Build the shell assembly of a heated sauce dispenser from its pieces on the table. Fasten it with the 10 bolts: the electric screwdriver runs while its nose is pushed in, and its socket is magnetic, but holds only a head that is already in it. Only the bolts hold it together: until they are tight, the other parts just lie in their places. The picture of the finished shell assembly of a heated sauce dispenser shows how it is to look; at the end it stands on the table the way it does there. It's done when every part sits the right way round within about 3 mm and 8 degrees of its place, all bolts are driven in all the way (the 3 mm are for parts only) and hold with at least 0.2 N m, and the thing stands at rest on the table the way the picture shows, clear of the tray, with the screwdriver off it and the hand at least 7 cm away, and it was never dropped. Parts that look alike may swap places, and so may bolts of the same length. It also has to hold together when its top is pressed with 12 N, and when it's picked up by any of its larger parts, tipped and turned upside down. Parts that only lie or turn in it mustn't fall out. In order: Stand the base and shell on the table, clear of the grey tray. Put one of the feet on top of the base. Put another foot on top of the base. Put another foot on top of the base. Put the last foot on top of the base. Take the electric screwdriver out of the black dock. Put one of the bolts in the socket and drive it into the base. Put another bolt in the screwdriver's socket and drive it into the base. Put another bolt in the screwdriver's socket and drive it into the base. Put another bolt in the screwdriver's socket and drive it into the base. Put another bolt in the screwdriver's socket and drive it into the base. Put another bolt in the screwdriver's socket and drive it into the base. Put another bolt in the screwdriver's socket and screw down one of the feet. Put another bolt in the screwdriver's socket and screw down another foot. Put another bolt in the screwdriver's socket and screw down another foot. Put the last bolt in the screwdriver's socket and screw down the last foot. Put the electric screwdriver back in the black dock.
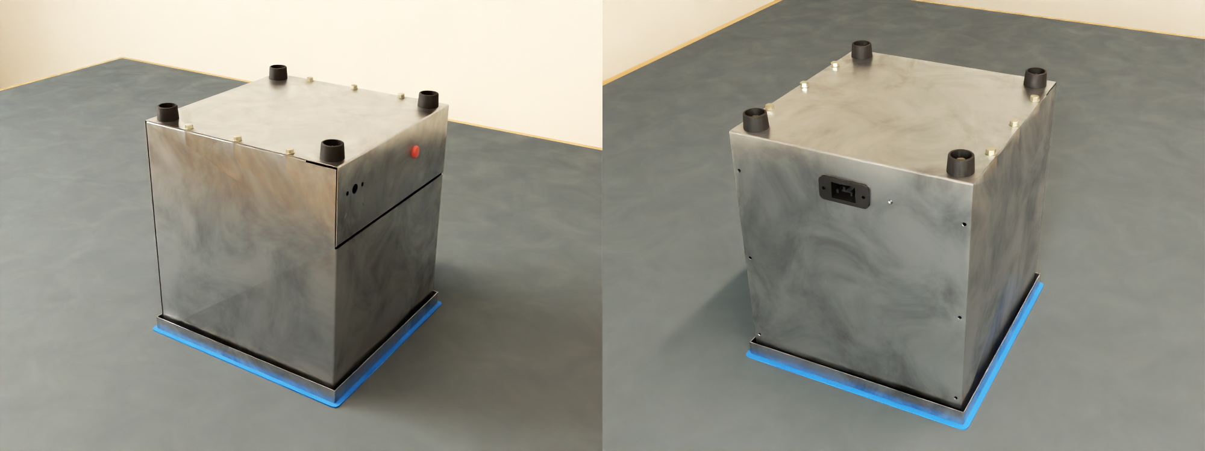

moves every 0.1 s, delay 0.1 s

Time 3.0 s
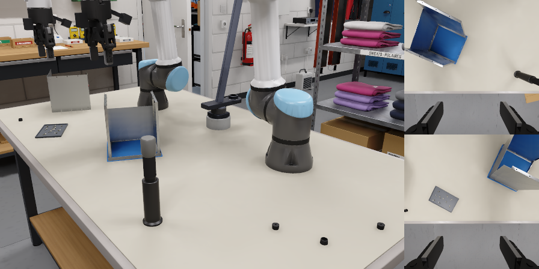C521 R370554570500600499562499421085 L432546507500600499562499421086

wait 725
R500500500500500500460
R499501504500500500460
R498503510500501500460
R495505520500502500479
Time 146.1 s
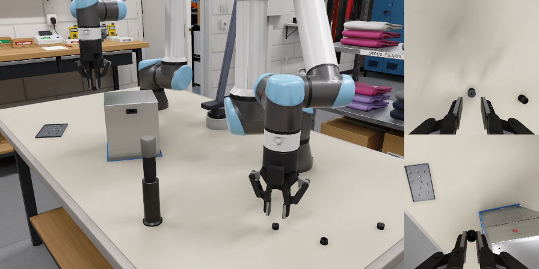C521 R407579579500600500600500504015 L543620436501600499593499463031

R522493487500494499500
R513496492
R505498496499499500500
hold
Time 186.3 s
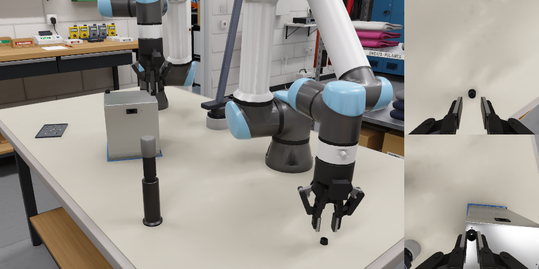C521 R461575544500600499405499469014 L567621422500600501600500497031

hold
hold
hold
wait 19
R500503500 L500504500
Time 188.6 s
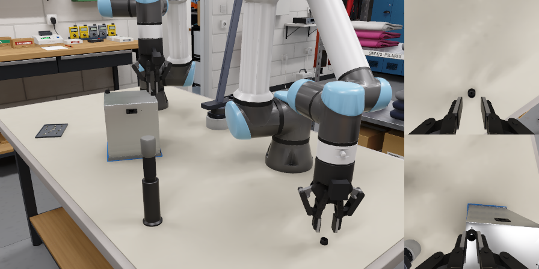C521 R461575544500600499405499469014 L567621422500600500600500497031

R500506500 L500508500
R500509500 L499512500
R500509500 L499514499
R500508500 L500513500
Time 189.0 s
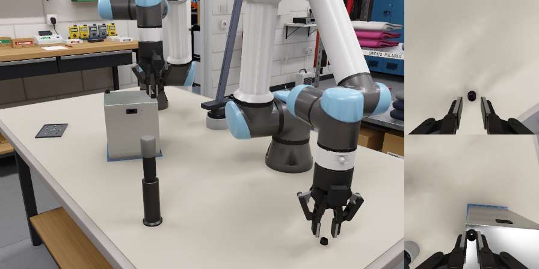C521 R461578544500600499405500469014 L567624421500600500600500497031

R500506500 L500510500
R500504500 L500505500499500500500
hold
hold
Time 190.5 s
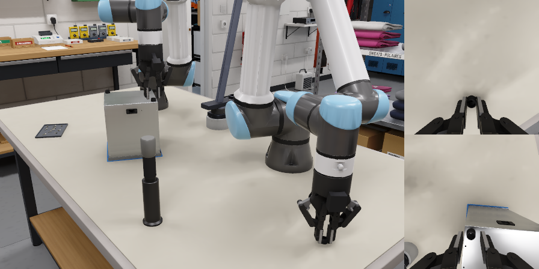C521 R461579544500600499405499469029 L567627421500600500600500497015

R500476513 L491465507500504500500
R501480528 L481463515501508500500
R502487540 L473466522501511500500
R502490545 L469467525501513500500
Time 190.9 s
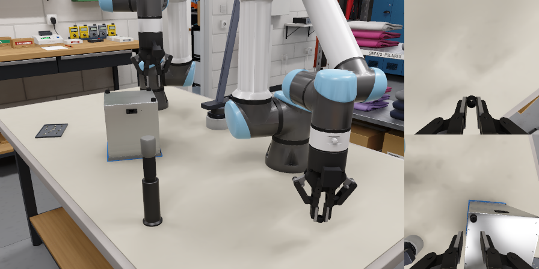C521 R461570551500600498405499469029 L562613425500600499600500491015

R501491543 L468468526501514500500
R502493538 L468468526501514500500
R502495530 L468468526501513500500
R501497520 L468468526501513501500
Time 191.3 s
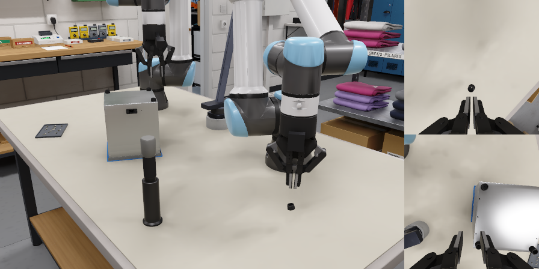C521 R462566569500600498405499469029 L549599436501600499596499471000

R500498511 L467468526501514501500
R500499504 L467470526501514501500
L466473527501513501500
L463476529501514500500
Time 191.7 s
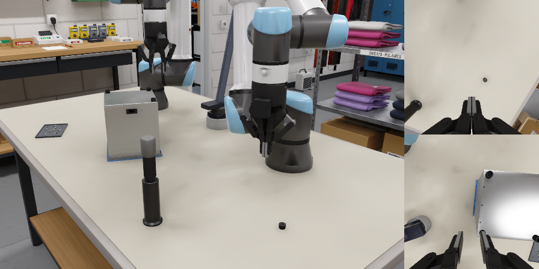C521 R462565575500600498405499469029 L535585447501600499588499452000

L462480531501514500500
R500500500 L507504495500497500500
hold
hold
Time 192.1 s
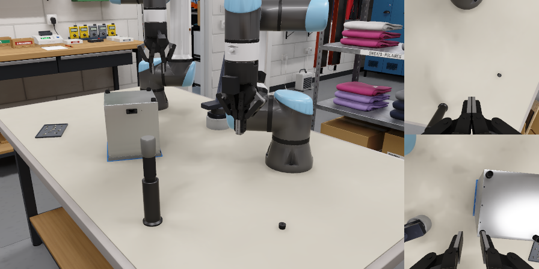C521 R462565574500600498405499469029 L526579454502600497582497443000

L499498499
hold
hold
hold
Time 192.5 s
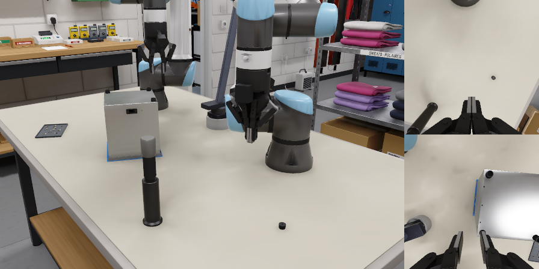C521 R462565575500600499405499469029 L529581452501600499584498446000

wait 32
R500499498499500499503 L501503499500500500530
R500498495497499498500 L503508497500499500500
R501497490493498497495 L507516494500498500500
R502495483489497495500 L512526489500496501500
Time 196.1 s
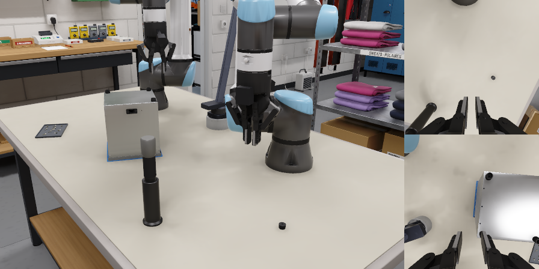C521 R462565573501600497405500468032 L529582452501600499584498446028

R503492477485496492500 L516535485500495501500
R504489471481495490500 L518542483500494500500
R505488468479494489500 L519544482500494500500
R505489467479494488500 L520544481500494500500
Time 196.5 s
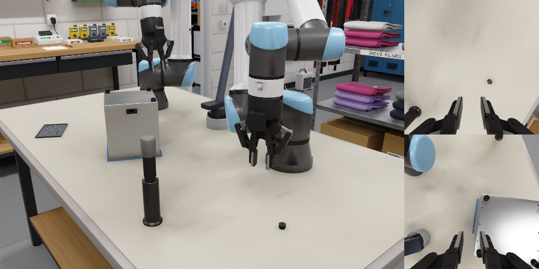C521 R464562564512596476407503462027 L536597446500600499588500452030

R504489467478494488500 L520541482499494499500
R504488467478494488500 L519537484499495499500
R504487467478494488500 L515530488499496500500
R504487468477494488500 L510520492499497500500
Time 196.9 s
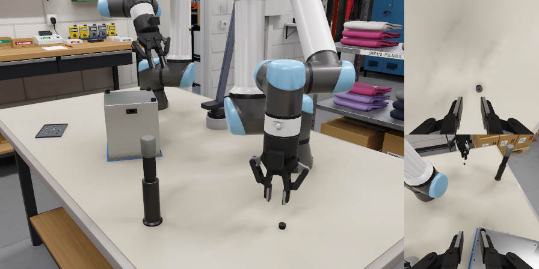C521 R466556549531581451412505453027 L544615438500600500592500460030

R504487468477494488500 L505510496
R504487467478494488500 L502504498
R503488470480494488500
R503490474482495490500
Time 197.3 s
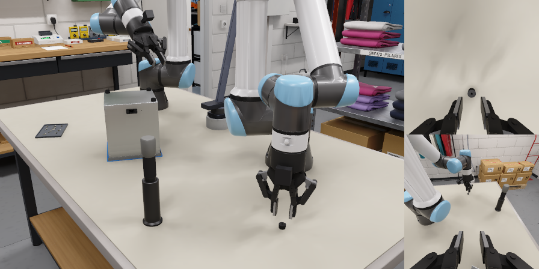C521 R468550535548556432417502444027 L547620436500600500593500462030

R503493480485496492500
R502495487490497494500
R501498493494498496500
hold
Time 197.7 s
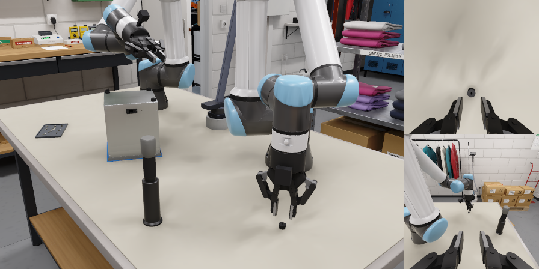C521 R469547527557536426421499439027 L547620436500600500593500462030

R500500500
hold
hold
hold
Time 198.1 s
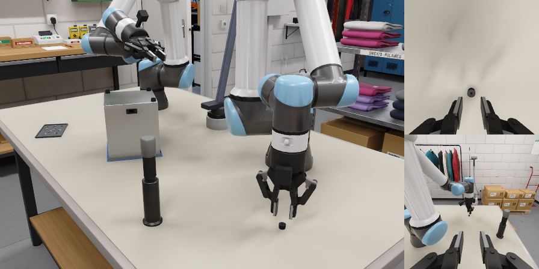C521 R469546527558533426421499438027 L547620436500600500593500462030

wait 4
L500502500
L500505501
L500508502
L500512501
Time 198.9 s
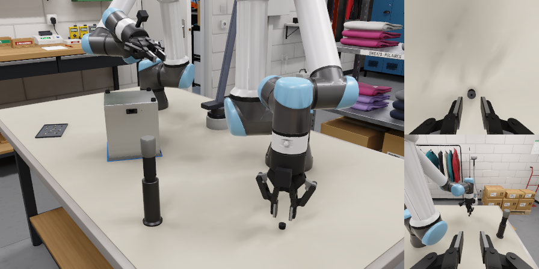C521 R469546527558533426421499438027 L547622436500600500593500462030

L500513500
L500511500
L500507500
hold
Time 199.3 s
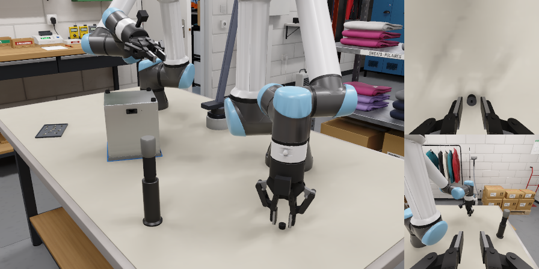C521 R469546527558533426421499438027 L547627436500600500593500462030

L500500500500500500470
hold
hold
hold
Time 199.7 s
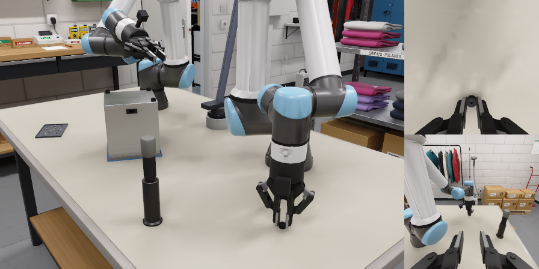C521 R469546527558533426421499438027 L547627436500600500593500462016

hold
hold
L500498500
L500493500
L499483501
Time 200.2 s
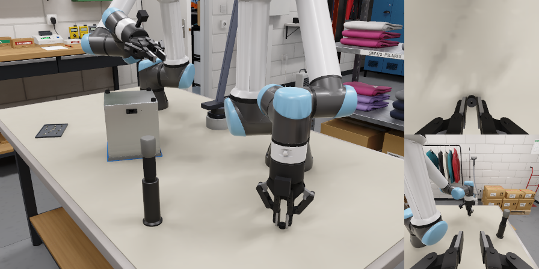C521 R469546527558533426421499438027 L547626436500600500593500462016

L497472504502500501500
L491467510508500504500
L482468521517501507500
L475470530523502510500
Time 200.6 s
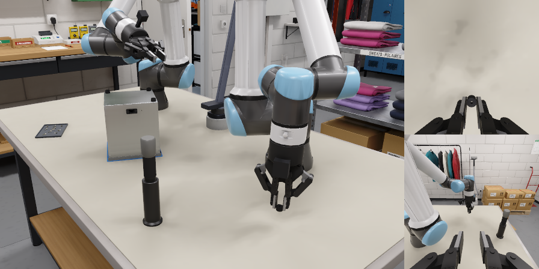C521 R469546526558533426421499438027 L544615439496600507593506462016

L471472533525502512500
L470474533526501512500
L471474534527501511500
L471473534528500511500
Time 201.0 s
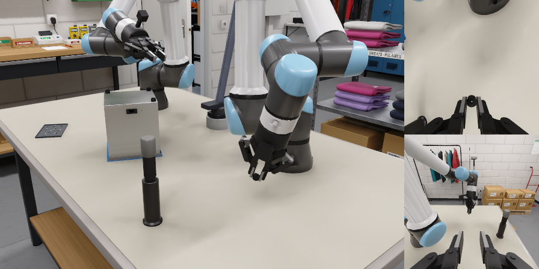C521 R469546527558533426421499438027 L532603453483590540589532467016

L470472535528499510500
L470473534528498509500
L470473533528497507500
L470472534529496506500
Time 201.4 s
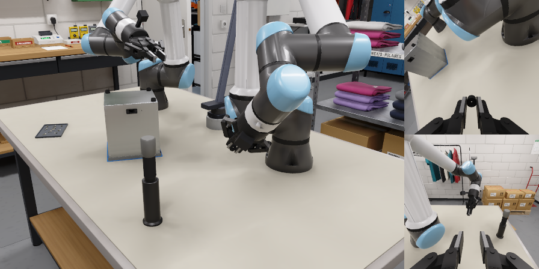C521 R469546526558533426421499438027 L519591468471565570584553485016

L470472534529495505500
L470472533528495503500
L470472533528494501500
L471472533527494500500
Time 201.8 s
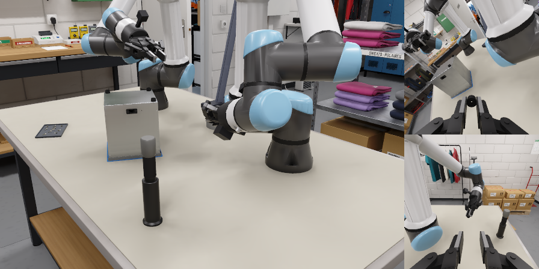C521 R469546526558533426421499438027 L506579483464532588581557513016

L471472533527493498500
L470472533527493496500
L470474532526493494500
L471474532526494492500
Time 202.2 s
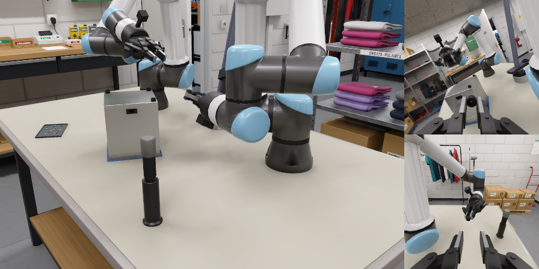C521 R469546526558533426421499438027 L493567498456499590581542540016

L471473533526493491500
L471474532524493491500
L474477528521494492500
L480482521517496493500
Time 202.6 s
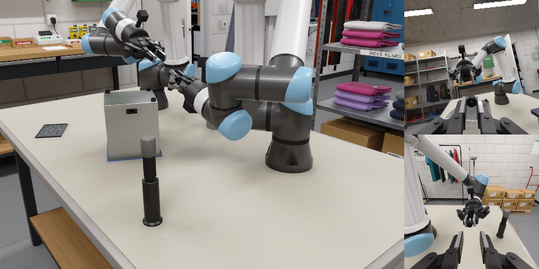C521 R469546526558533426421499438027 L481555512447475581581514557016

L487489513512497495500
L493494507507498497500
hold
hold
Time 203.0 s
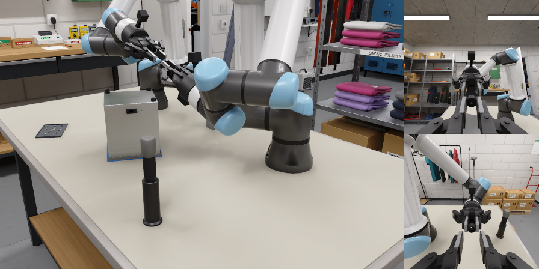C521 R469546527558533426421499438027 L476551517443467575579500561016

hold
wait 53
R501500498
R503501496
R505502494
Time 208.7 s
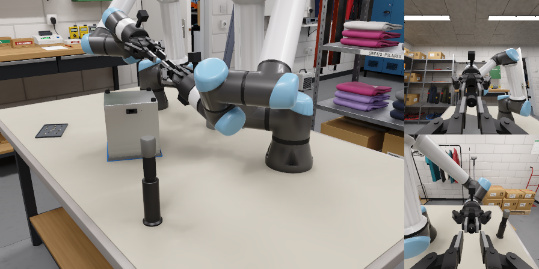C521 R469546526558533426421499438027 L476551517442467575579500561016

R507502493
R507502493
R505503494
R503503495
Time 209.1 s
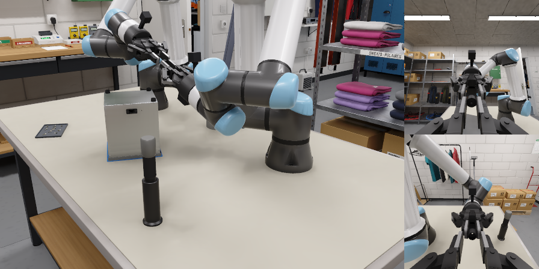C521 R472547523558533426422499438027 L476551517442467575579500561016

hold
hold
R500499501500500500473
hold
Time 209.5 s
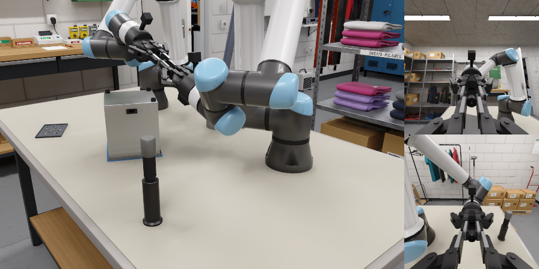C521 R473548522558533426421499438027 L476551517442467575579500561016

R500500500
L499500500
hold
hold
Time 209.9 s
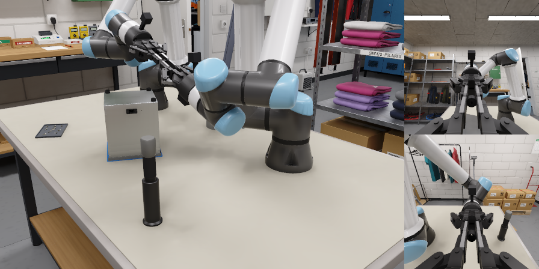C521 R472548522558533426421499438015 L476551517443467575579500561016

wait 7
L500500500500499500514
hold
hold
hold
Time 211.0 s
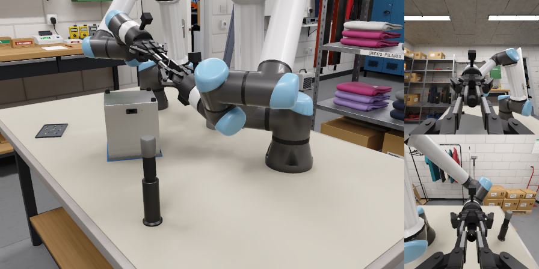C521 R473548522558533426422499438015 L476551517442467574579500561030

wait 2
L501501499
L503502495
R498499502 L507504490
R495497506 L511507485
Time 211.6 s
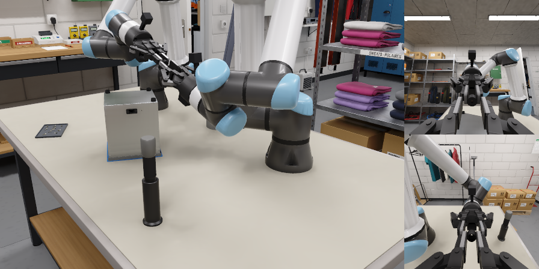C521 R473548522558533426421499438015 L476551516442467574579500562030

R489498510503501501500 L511507485
R480502514508503503500 L508505489
R474507513514506506500 L505503494
R472515510519508509500 L502501497
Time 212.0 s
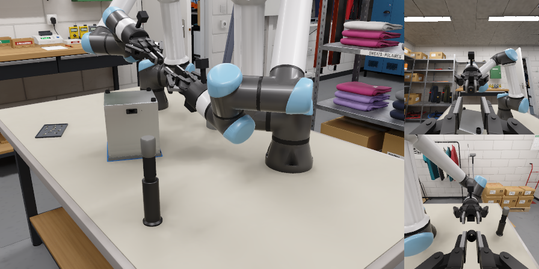C521 R467548526556537426420501440015 L481554510442467574579500562030

R471520507523509511500
R471520507524510511500
R471520507525510511500
R471520507525510512500
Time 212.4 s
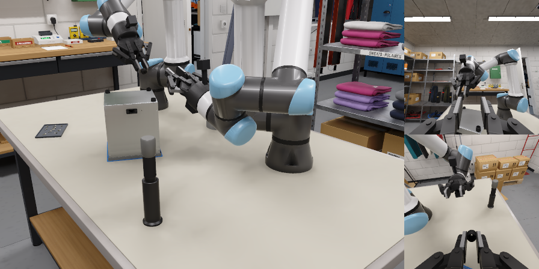C521 R455555529541565436413507451015 L481554510442467574579500562030

R471520507524510512500
R470519507524510511500
R470519507524509511500
R471520507524509511500
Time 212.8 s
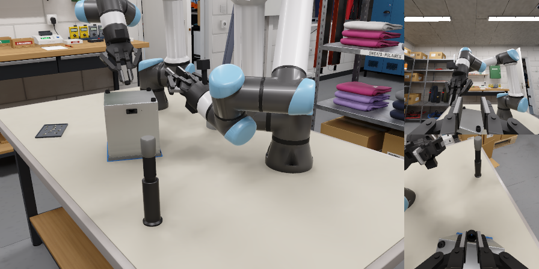C521 R442564532522589459406508467015 L481554510442467574579500562030

R472519506522509510500
R475517504520508509500
R481512503516506508500
R488508502511504506500
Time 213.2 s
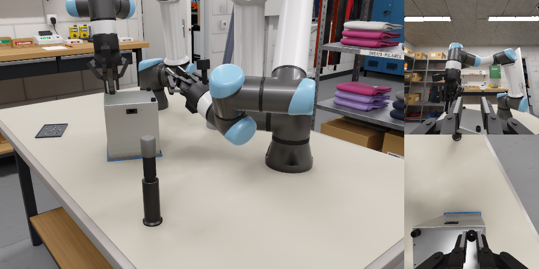C521 R430573535505599488402503482015 L481554510442467574579500562030

R494504500506502503500
R498502500502501501500
hold
hold
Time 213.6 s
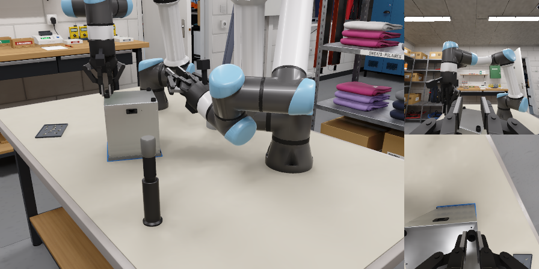C521 R426575536500600499401500486015 L481554510442467574579500562030

R500500499
hold
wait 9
R500503500
R500507499
